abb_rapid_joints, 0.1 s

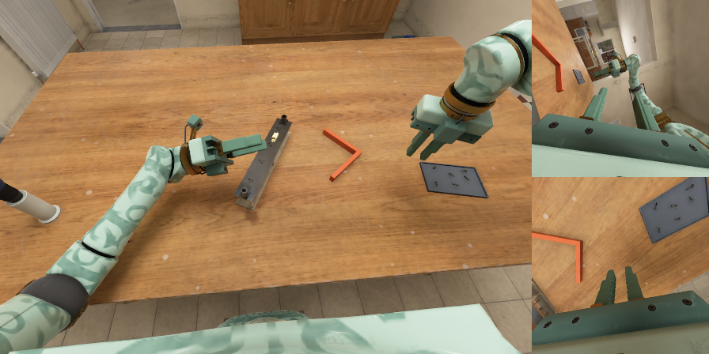R joints 97 72 -91 111 -125 103 35, 455 -370 130, 0 0 -100, -47 -88 -1, 18. L joints 33 20 -35 93 147 -65 -10, 470 -16 177, 0 -97 25, -49 21 84, 46. Torso joints 254. Base. Camera 171 -6 515, 54 -5 -84, -8 -100 0
T_ROB_R: MoveAbsJ [96.9,72.1,-90.9,111.2,-125.2,103.0,34.8], vmax, fine, tool0;
T_ROB_R: g_MoveTo 18.2;
T_ROB_L: MoveAbsJ [32.8,20.2,-34.5,93.0,147.1,-64.8,-10.3], vmax, fine, tool0;
T_ROB_L: g_MoveTo 46.0;
Set_torso [254.2];
Set_base [0.0,0.0,0.0];

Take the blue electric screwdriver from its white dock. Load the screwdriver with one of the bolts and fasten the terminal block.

T_ROB_R: MoveAbsJ [97.0,73.1,-91.0,111.4,-125.4,103.2,33.8], vmax, fine, tool0;
T_ROB_L: MoveAbsJ [32.8,20.2,-34.5,93.0,147.0,-64.7,-10.3], vmax, fine, tool0;
Set_base [0.1,0.1,0.0];
